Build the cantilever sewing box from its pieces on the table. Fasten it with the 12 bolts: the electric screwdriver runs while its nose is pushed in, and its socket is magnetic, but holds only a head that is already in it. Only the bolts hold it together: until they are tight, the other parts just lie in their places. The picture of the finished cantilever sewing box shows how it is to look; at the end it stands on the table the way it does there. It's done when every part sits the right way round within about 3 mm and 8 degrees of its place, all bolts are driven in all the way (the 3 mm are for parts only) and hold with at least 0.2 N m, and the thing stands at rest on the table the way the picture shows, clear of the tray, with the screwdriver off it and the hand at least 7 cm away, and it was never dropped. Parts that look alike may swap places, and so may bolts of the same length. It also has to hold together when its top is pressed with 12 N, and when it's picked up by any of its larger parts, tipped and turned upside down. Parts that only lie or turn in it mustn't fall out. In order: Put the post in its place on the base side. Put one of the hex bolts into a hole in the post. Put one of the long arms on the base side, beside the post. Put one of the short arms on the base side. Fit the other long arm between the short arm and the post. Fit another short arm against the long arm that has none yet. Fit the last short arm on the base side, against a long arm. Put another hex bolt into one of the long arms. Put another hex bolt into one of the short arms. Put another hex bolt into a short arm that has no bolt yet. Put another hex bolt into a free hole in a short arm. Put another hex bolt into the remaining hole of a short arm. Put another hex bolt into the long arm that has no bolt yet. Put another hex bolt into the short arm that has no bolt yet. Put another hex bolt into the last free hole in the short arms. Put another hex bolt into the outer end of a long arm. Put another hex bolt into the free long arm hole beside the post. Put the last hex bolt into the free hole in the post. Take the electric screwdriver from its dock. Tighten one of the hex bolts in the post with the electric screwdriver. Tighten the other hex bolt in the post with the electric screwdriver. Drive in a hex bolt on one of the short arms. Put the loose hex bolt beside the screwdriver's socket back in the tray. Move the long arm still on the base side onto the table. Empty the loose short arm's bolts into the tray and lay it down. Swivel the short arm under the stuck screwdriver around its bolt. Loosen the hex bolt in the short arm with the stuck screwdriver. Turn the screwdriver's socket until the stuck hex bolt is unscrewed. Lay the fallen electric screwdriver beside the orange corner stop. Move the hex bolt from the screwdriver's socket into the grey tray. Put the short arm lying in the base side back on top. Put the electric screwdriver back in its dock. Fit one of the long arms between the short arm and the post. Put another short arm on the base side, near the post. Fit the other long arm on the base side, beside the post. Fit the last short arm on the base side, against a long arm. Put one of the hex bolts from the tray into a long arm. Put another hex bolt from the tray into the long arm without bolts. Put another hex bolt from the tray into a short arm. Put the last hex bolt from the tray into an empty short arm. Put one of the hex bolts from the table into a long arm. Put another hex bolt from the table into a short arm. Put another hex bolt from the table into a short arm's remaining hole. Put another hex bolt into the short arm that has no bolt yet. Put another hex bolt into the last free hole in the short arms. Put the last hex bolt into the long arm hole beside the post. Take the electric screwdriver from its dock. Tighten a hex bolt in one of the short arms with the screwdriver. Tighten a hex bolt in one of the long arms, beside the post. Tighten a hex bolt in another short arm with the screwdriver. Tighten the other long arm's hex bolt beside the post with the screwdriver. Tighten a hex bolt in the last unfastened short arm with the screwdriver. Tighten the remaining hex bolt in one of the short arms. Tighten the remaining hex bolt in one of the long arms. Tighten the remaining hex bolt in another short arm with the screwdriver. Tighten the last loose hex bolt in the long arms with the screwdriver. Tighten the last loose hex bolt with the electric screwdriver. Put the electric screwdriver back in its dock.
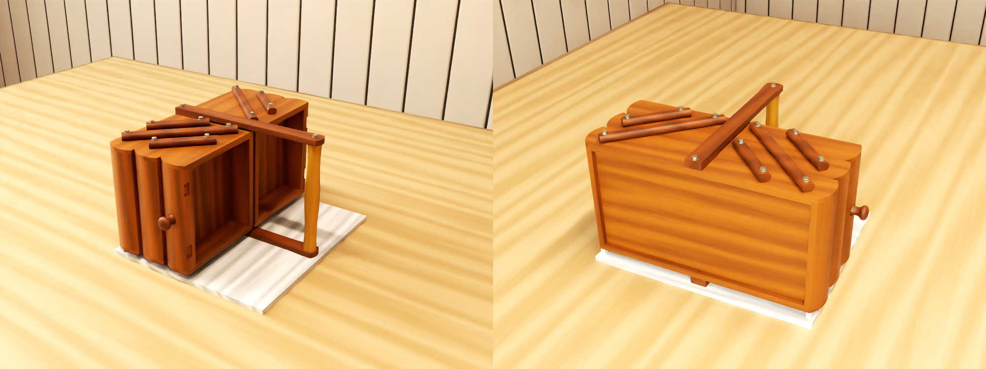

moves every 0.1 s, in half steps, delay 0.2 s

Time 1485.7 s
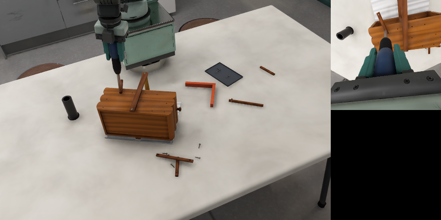C544 R446654474492600499598507482034e454548541

R501518504497500497500
hold
R500518503
hold
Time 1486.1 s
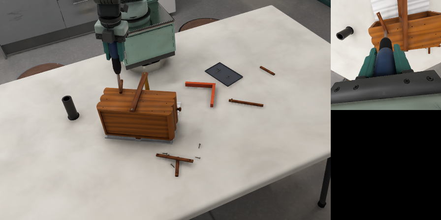C544 R446654474492600499598507482034e454548541

hold
R501518504
hold
hold
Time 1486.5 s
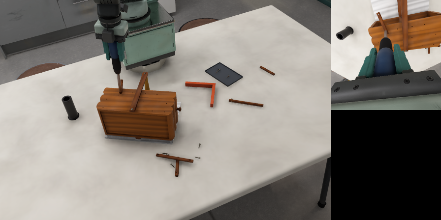C544 R445654474493600498598507482034e454548541

hold
hold
R501518504497500497500
hold
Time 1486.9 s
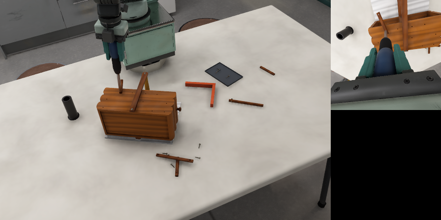C544 R445654474492600498598507482034e454548541

hold
R500518503
hold
hold
